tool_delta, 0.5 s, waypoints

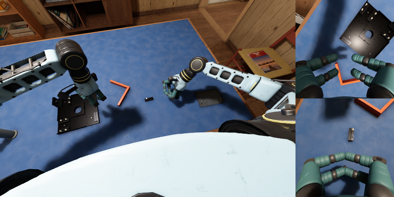R 100 557 300, -55 81 -22, -37 0 93, 0, tips 19 -6 109, 19 6 109, -19 4 108, -19 -5 108. L -242 453 215, -12 98 -17, -81 0 59, 26, tips 19 21 109, 19 -21 109, -19 -21 109, -19 21 109. Base. Camera 1362, 0 90 44, 100 0 0

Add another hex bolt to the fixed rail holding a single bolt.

R524515519489511513500t500502498i500496497m500498499r500502499 L500500500500500500501t500500500i500500500m500501500r500500500 B500500500
